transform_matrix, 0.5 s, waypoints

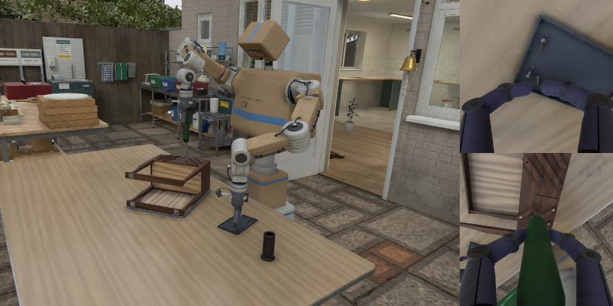R 380 -127 314, -1 -1 -100, -71 -71 1, 22, tips 0 -19 145, 0 20 146. L 392 304 22, 1 0 -100, -69 -72 0, 10, tips 0 13 130, 0 -13 130. Base. Camera 1124 1257 654, -56 -78 -28, -82 57 4
right matrix: 0.709 -0.706 -0.007 0.380 -0.706 -0.708 -0.013 -0.127 0.005 0.014 -1.000 0.314; gripper: 0.022; thumb: 0.000 -0.019 0.145; index: 0.000 0.020 0.146
left matrix: 0.725 -0.689 0.007 0.392 -0.689 -0.725 0.000 0.304 0.005 -0.004 -1.000 0.022; gripper: 0.010; thumb: 0.000 0.013 0.130; index: 0.000 -0.013 0.130
base: 0.000 0.000 0.000

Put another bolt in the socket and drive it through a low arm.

right matrix: 0.708 -0.706 -0.008 0.380 -0.706 -0.708 -0.014 -0.128 0.005 0.015 -1.000 0.317; gripper: 0.007; thumb: 0.000 0.009 0.132; index: 0.000 -0.021 0.122
left matrix: 0.725 -0.689 0.006 0.392 -0.689 -0.725 0.000 0.304 0.005 -0.004 -1.000 0.021; index: 0.000 -0.012 0.130
